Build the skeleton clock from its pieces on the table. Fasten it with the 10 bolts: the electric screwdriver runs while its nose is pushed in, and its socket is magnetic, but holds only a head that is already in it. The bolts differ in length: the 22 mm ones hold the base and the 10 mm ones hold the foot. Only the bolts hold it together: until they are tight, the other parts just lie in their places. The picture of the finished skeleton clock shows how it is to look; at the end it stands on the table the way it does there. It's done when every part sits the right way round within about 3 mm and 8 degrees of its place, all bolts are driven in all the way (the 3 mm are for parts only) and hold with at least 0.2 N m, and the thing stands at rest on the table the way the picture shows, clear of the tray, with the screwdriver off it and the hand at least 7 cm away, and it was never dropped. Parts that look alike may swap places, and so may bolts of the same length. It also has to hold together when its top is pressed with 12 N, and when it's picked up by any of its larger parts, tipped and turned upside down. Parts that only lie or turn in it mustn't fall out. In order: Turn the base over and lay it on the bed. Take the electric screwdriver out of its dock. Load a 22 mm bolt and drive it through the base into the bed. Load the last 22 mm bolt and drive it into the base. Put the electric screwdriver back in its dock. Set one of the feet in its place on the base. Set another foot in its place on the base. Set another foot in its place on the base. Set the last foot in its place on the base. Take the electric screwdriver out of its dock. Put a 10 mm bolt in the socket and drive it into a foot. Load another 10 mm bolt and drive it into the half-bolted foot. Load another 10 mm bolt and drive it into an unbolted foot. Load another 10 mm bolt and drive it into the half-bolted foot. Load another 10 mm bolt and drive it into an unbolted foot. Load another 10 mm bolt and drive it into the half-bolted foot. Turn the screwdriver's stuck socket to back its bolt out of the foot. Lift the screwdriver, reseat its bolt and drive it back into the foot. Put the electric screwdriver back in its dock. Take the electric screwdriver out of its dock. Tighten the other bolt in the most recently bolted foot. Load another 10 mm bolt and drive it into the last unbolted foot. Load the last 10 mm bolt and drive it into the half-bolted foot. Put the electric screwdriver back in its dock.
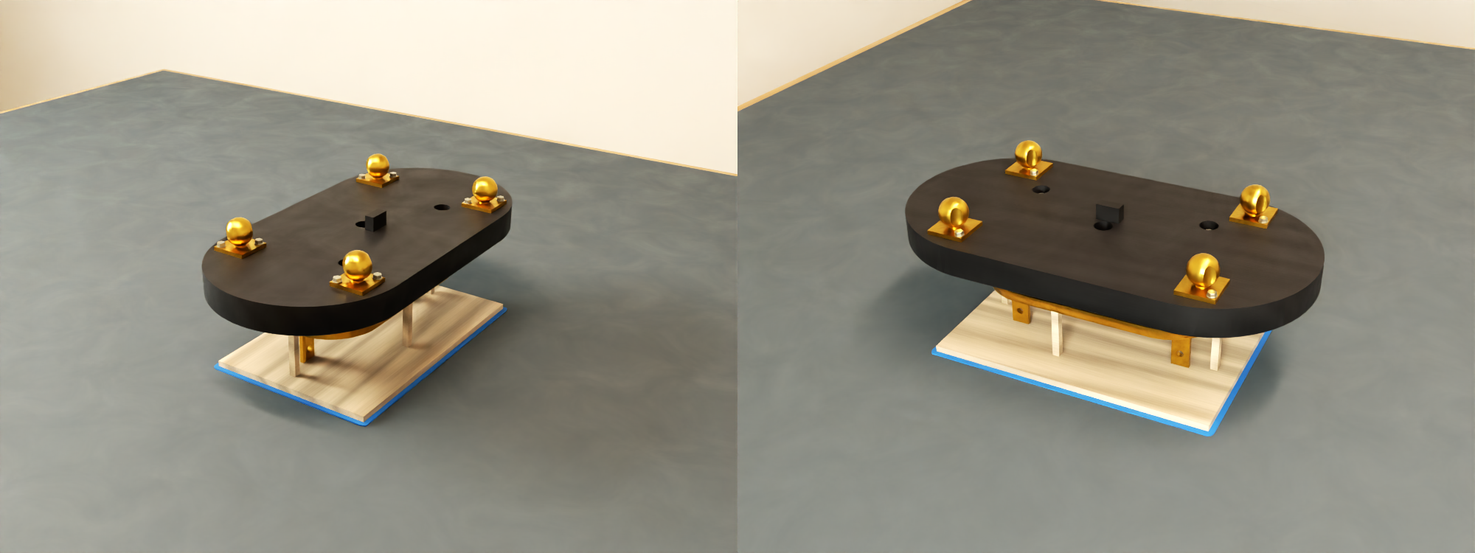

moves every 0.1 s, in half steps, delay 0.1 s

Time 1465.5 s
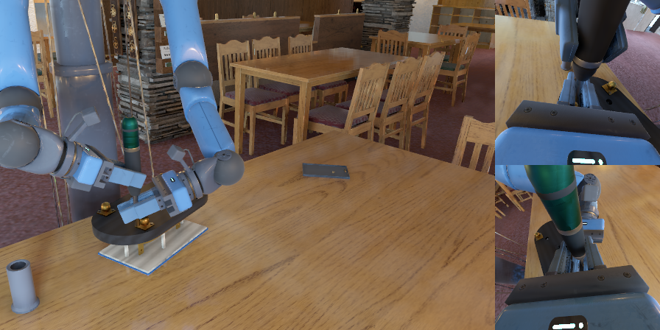C523 R450588453570547554560502420030e377567494 L441606449412529463460498592014e468558540

hold
hold
hold
hold
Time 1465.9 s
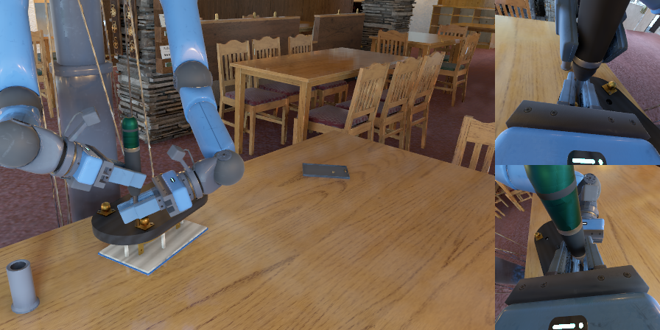C523 R450588453570547554560502420030e377567494 L441606449412529463460498592014e468558540

hold
hold
hold
hold
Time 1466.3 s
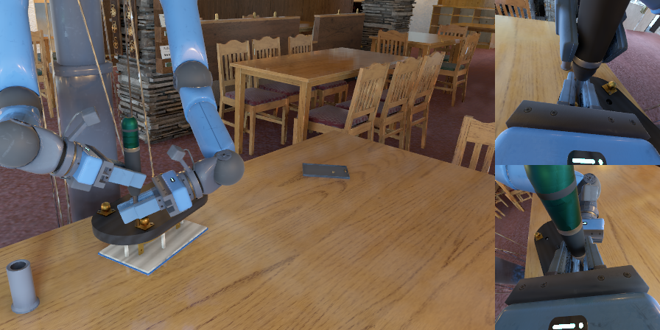C523 R450588453570547554560502420030e377567494 L441606449412529463460498592014e468558540

hold
hold
hold
hold
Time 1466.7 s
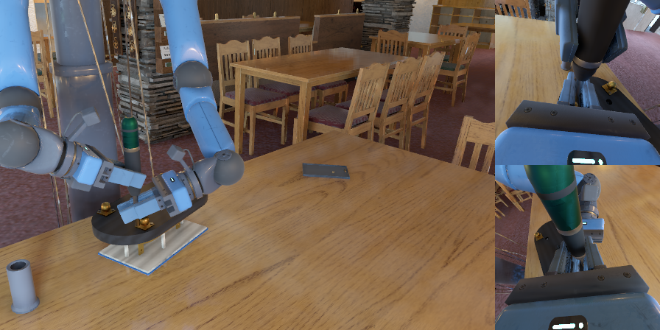C523 R450588453570547554560502420030e377567494 L441606449412529463460498592014e468558540

R500500502500500500500
hold
hold
hold
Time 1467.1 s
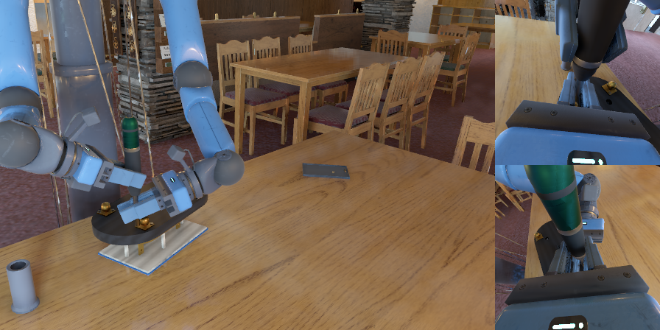C523 R450588453570547554560503420030e377567494 L441606449412529463460498592014e468558540

hold
hold
hold
hold
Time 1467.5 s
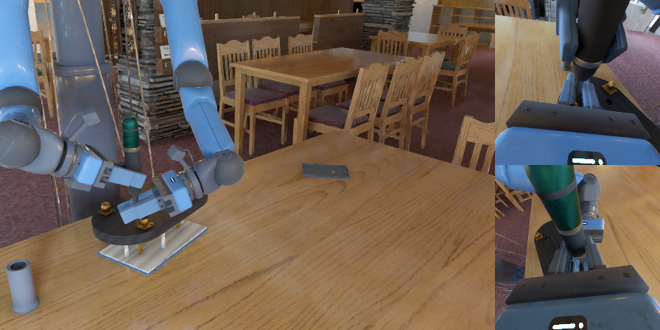C523 R450588453570547554560502420030e377567494 L441606449412529463460498592014e468558540

hold
hold
hold
hold
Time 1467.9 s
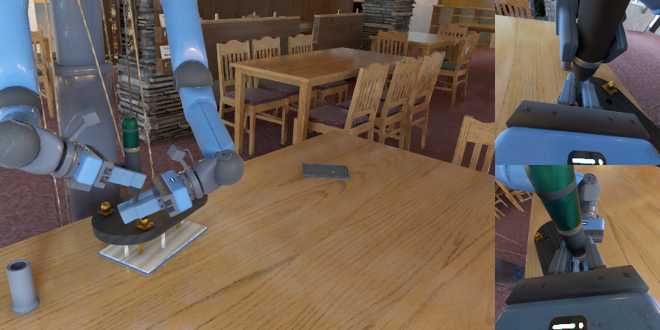C523 R450588453570547554560502420030e377567494 L441606449412529463460498592014e468558540

hold
hold
hold
hold
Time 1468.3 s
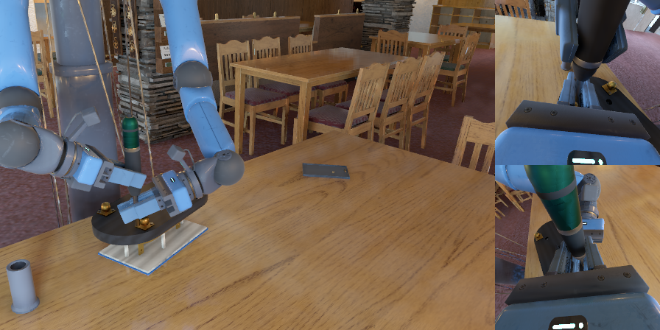C523 R450588453570547554560502420030e377567494 L441606449412529463460498592014e468558540

hold
hold
hold
hold
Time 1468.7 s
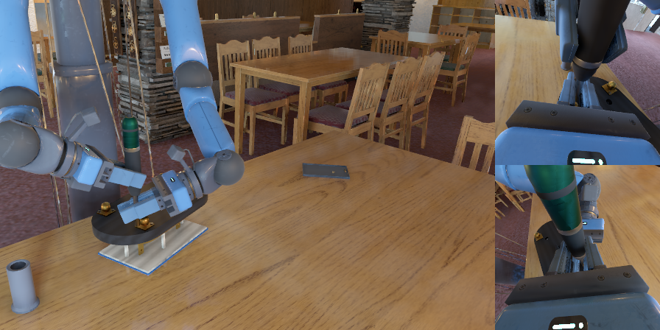C523 R450588453570547554560502420030e377567494 L441606449412529463460498592014e468558540

hold
hold
R500500500500500500510 L498500500498500498514
L498500500498500498510
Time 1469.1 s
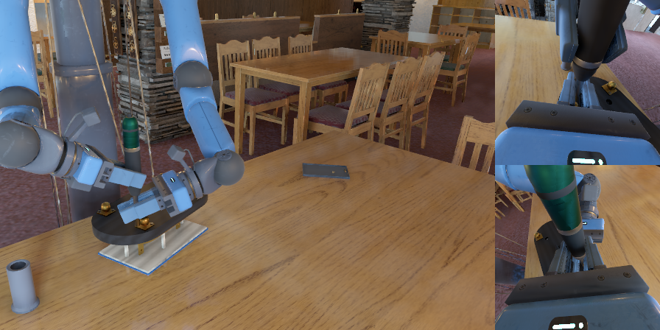C523 R450588453570547554560503420030e377567494 L441606449412529463460498592014e468558540

hold
hold
L500500502
L500500502
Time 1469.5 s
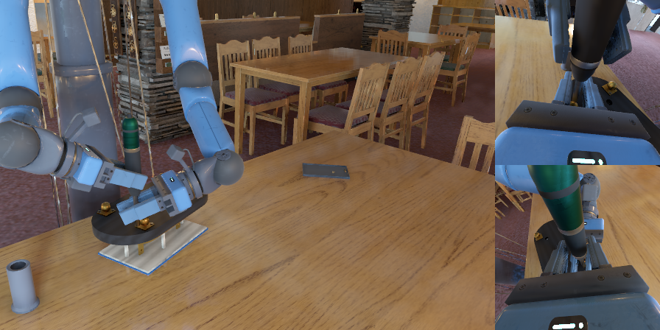C523 R450588453570547554560503420040e377567494 L441606449412529463460499592024e468558540

hold
hold
hold
hold
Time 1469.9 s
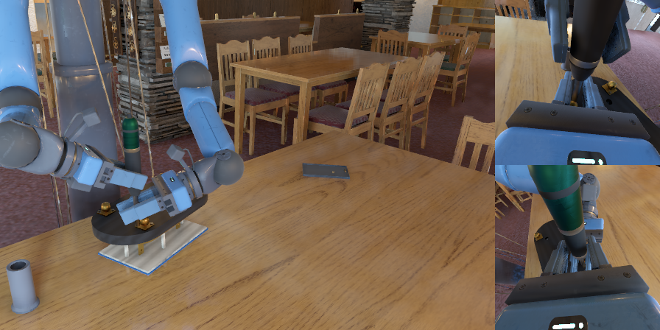C523 R450588453570547554560503420040e377567494 L441606449412529462460499592024e468558540

hold
hold
hold
hold
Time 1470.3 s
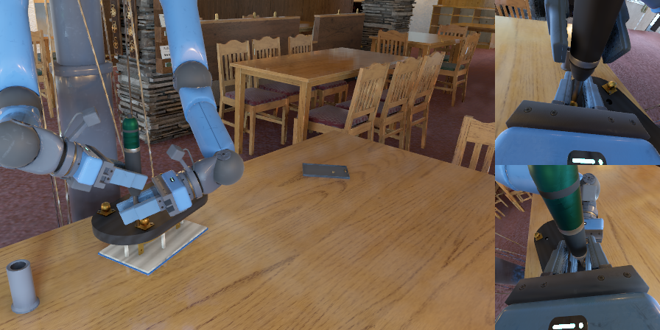C523 R450588453570547554560502420040e377567494 L441606449412529462460499592024e468558540

hold
hold
hold
hold
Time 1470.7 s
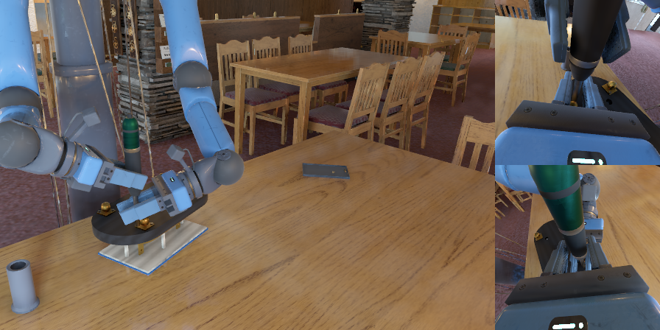C523 R450588453570547554560502420040e377567494 L441606449412529462460499592024e468558541

hold
hold
hold
hold
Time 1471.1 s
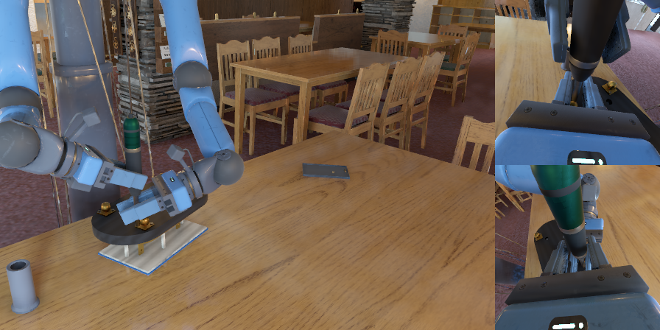C523 R450588453570547554560502420040e377567494 L441606449412529462460499592024e468558540

hold
hold
hold
hold
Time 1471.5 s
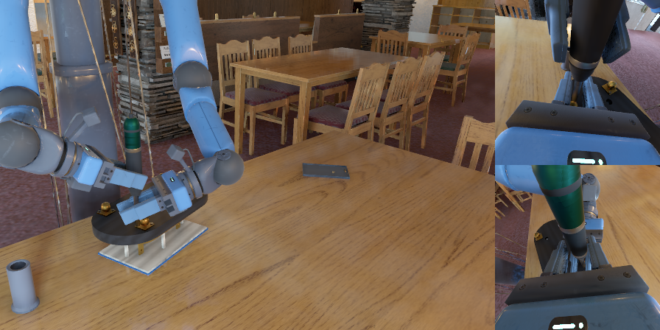C523 R450588453570547554560502420040e377567494 L441606449412529462460499592024e468558540

hold
hold
hold
hold
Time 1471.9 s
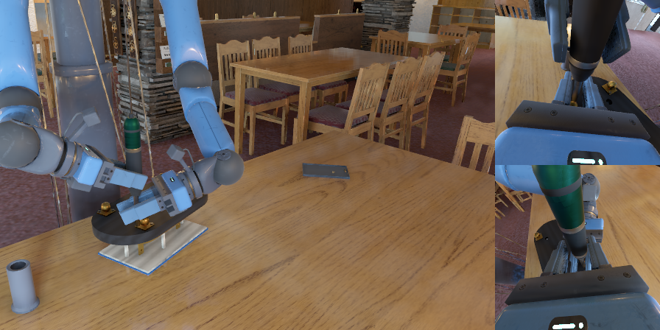C523 R450588453570547554560502420040e377567494 L441606449412529462460499592024e468558540

hold
hold
hold
hold
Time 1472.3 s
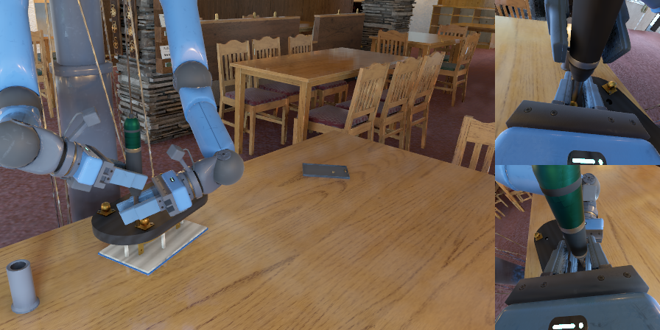C523 R450588453570547554560502420040e377567494 L441606449412529462460499592024e468558540

hold
hold
hold
hold
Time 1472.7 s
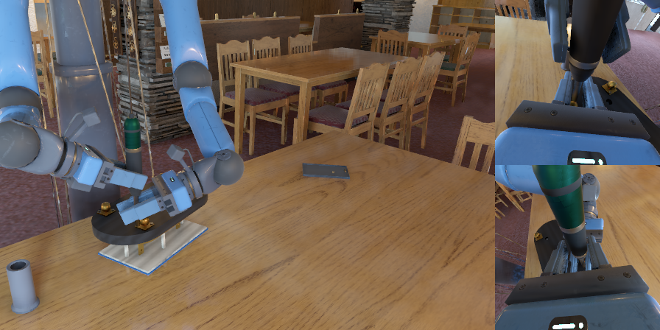C523 R450588453570547554560502420040e377567494 L441606449412529462460499592024e468558540

hold
hold
hold
hold
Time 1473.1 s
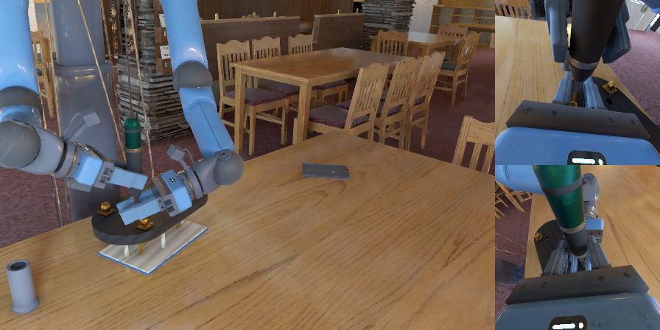C523 R450588453570547554560502420040e377567494 L441606449412529462460499592024e468558540

hold
hold
hold
hold
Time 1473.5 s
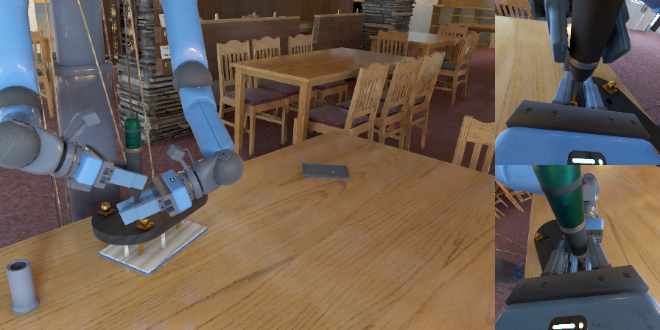C523 R450588453570547554560502420040e377567494 L441606449412529462460499592024e468558540

hold
hold
hold
hold
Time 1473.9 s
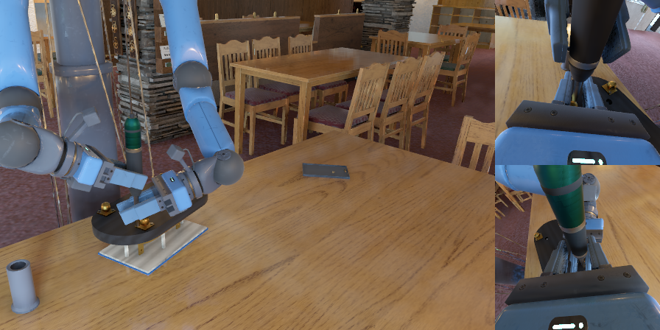C523 R450588453570547554560502420040e377567494 L441606449412529462460499592024e468558540

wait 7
R502500498
R503500495
R505498495
R503498495
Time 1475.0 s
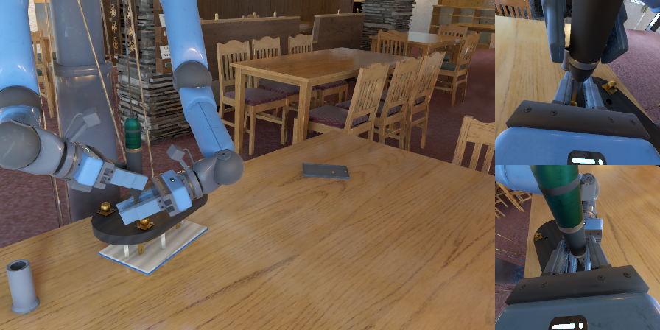C523 R451588452570547554560502420040e377566494 L441606449412529462460499592024e468558541

R503498495
R503498495
hold
hold
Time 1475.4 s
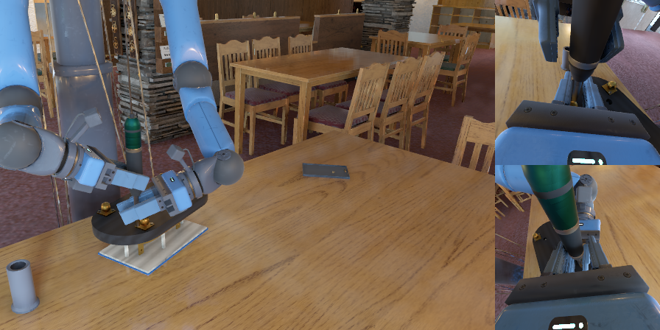C523 R451588451570547554560503420040e378566493 L441606449412529462460499592024e468558541

hold
hold
hold
hold
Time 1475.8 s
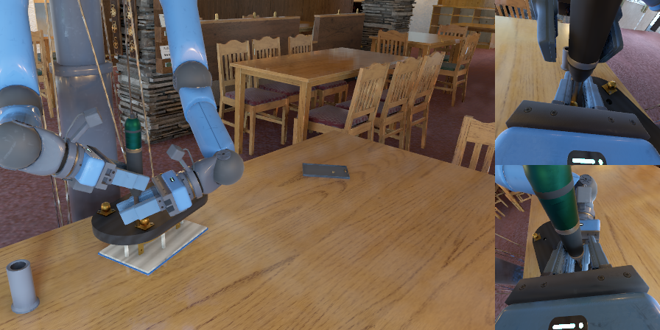C523 R451588451570547554560503420040e378566493 L441606449412529462460499592024e468558541

hold
hold
hold
hold
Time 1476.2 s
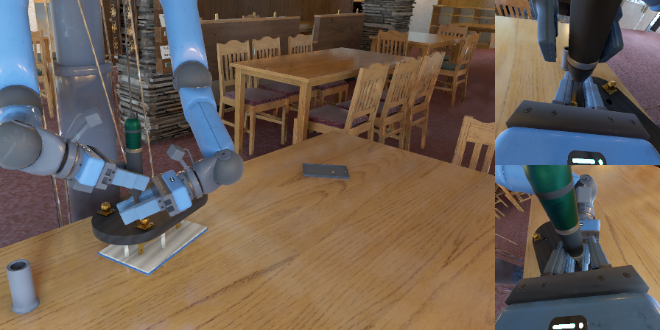C523 R451588451570547554560503420040e378566493 L441606449412529462460499592024e468558541

hold
hold
hold
hold
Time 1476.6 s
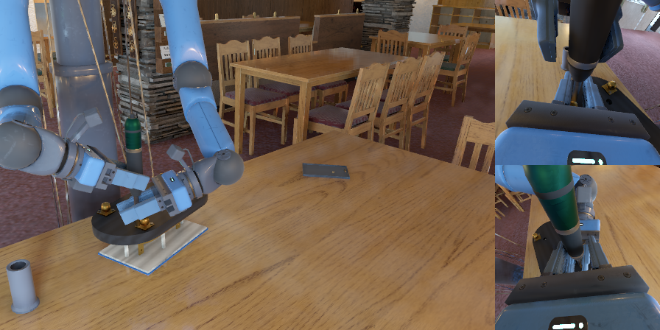C523 R451588451570547554560503420040e378566493 L441606449412529462460499592024e468558540

hold
hold
hold
hold
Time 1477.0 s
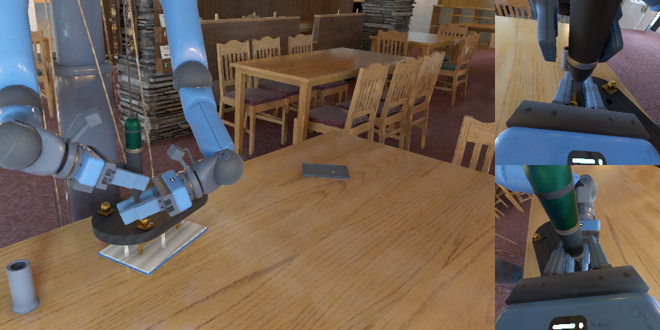C523 R451588451570547554560503420040e378566493 L441606449412529462460499592024e468558540

hold
hold
hold
hold
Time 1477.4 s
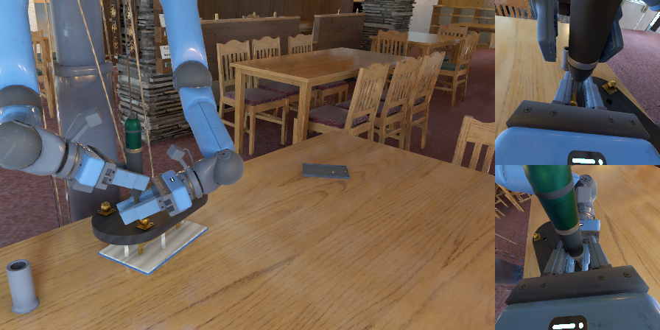C523 R451588451570547554560503420040e378566493 L441606449412529462460499592024e468558540

hold
hold
hold
hold
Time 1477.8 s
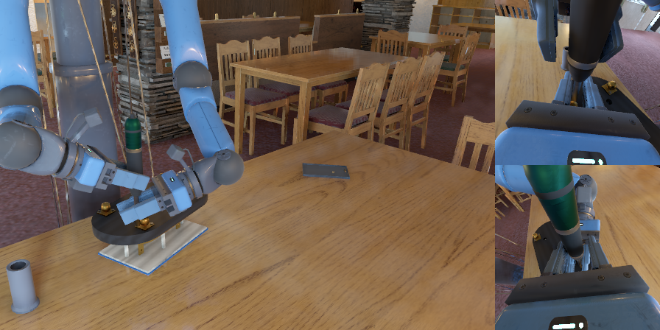C523 R451588451570547554560503420040e378566493 L441606449412529462460499592024e468558540

hold
hold
hold
hold
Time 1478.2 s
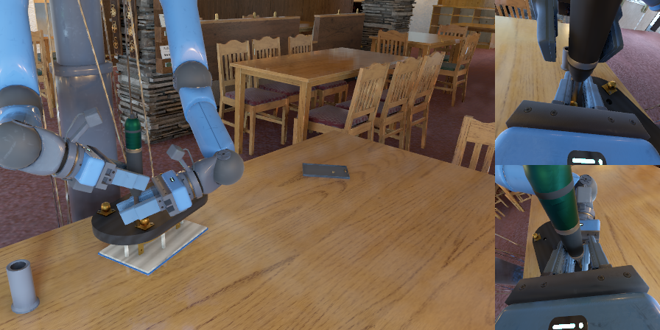C523 R451588451570547554560503420040e378566493 L441606449412529462460499592024e468558540

hold
hold
hold
hold
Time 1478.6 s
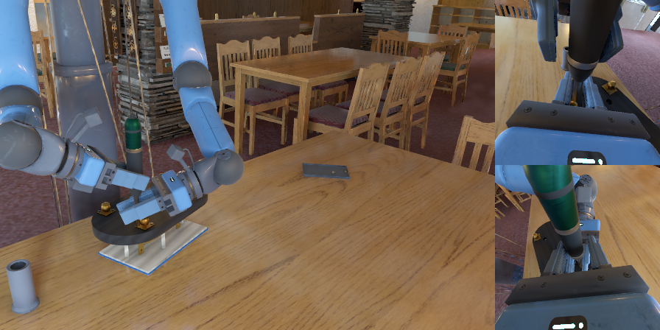C523 R451588451570547554560503420040e378566493 L441606449412529462460499592024e468558540

hold
hold
hold
hold
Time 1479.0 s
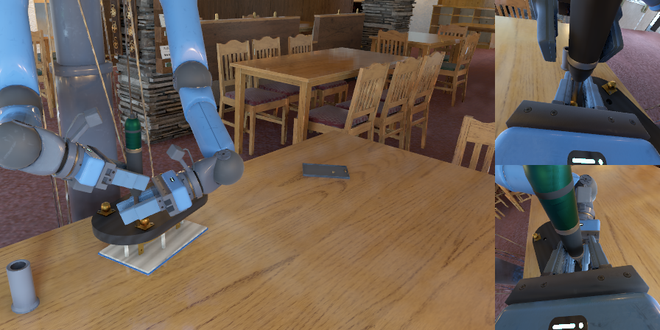C523 R451588451570547554560503420040e378566493 L441606449412529462460499592024e468558541

hold
hold
hold
hold
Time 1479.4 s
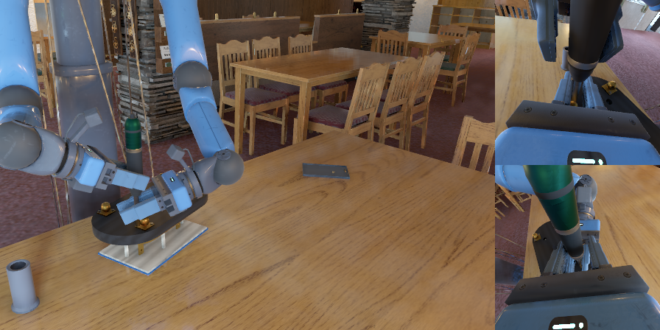C523 R451588451570547554560503420040e378566493 L441606449412529462460499592024e468558540

hold
hold
hold
hold
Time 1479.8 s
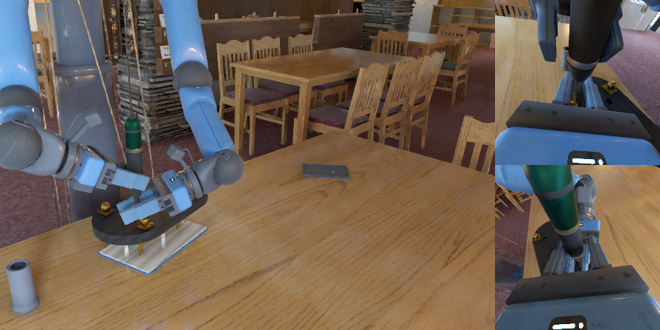C523 R451588451570547554560503420040e378566493 L441606449412529462460499592024e468558540

hold
hold
hold
R500500500
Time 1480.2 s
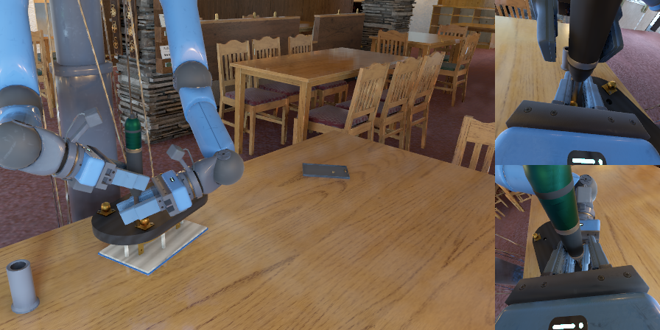C523 R451588451570547554560503420040e378566493 L441606449412529462460499592024e468558540

R498500502
R497500505
R495500507
R495500507
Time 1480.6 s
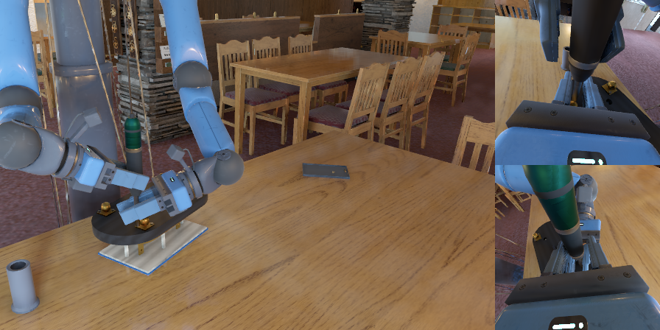C523 R451588452570547554560502420040e378566493 L441606449412529462460499592024e468558540

R495500507
hold
R498500502
hold
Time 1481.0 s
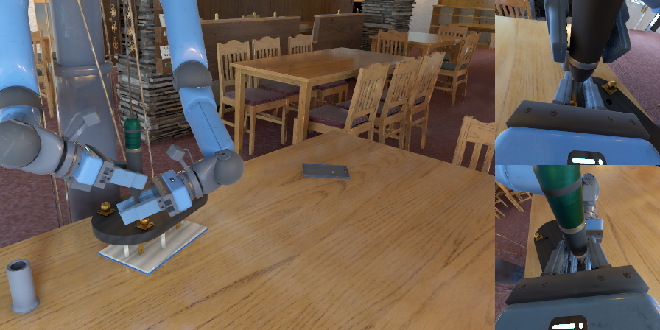C523 R450588453570547554560502420040e377567494 L441606449412529462460499592024e468558540

hold
hold
hold
hold
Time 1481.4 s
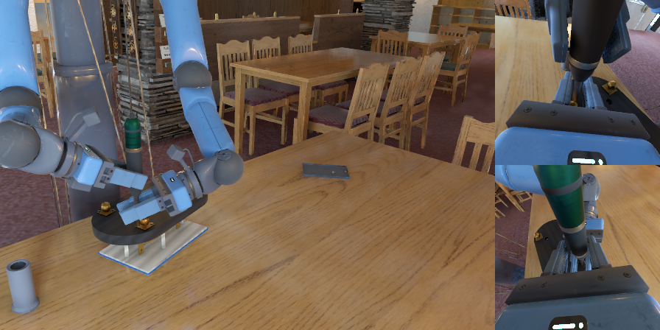C523 R450588453570547554560502420040e377567494 L441606449412529462460499592024e468558540

hold
hold
hold
hold
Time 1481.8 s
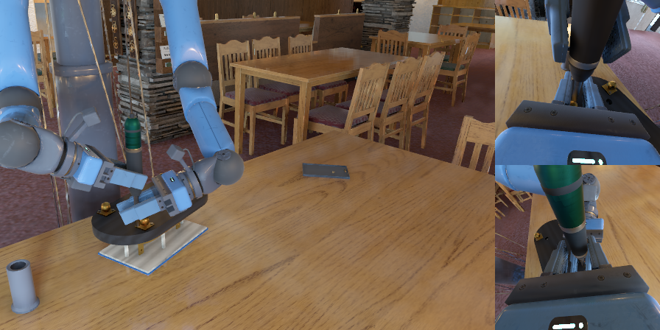C523 R450588453570547554560502420040e377567494 L441606449412529462460499592024e468558541

hold
hold
hold
hold
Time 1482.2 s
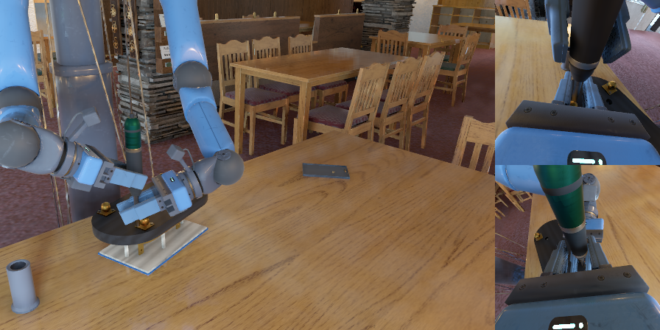C523 R450588453570547554560502420040e377567494 L441606449412529462460499592024e468558541

hold
hold
hold
hold
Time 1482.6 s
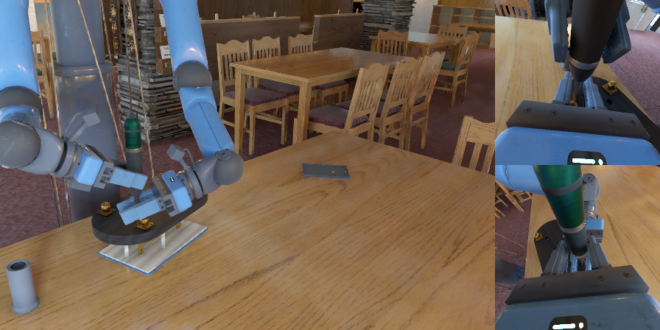C523 R450588453570547554560502420040e377567494 L441606449412529462460499592024e468558540

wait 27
R498498500
R496498503
R497498505
R495498507
R495498507
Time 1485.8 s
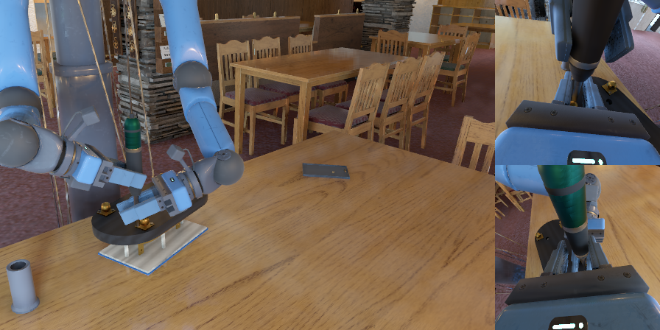C523 R450588453570547554560503420040e377567495 L441606449412529462460499592024e468558540

R495500509
R495500509
R495500509
hold
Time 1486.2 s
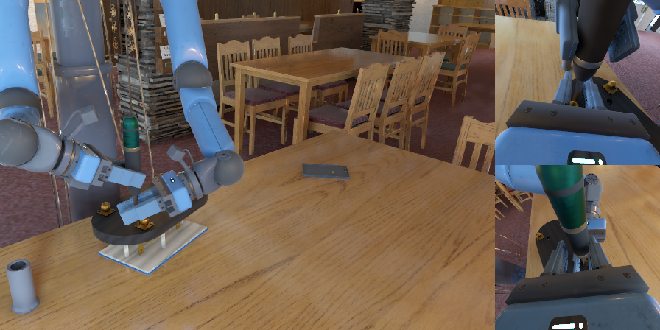C523 R449588454570547553560502420041e376567496 L441606449412529462460499592024e468558540

hold
hold
hold
hold
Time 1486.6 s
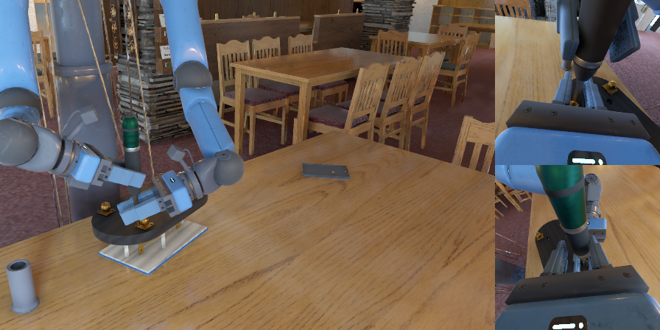C523 R449588454570547553559502420041e376568496 L441606449412529462460499592024e468558540

hold
hold
hold
hold
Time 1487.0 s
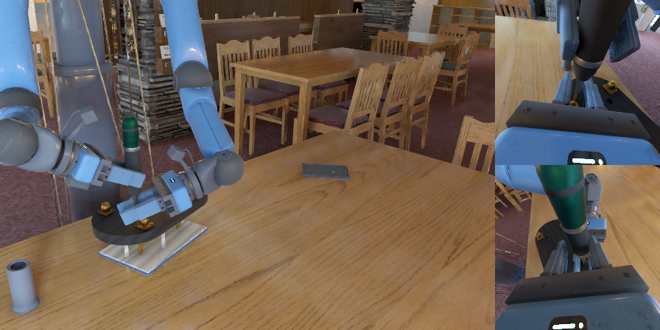C523 R449588454570547553559502420041e376568496 L441606449412529462460499592024e468558540

hold
hold
hold
hold
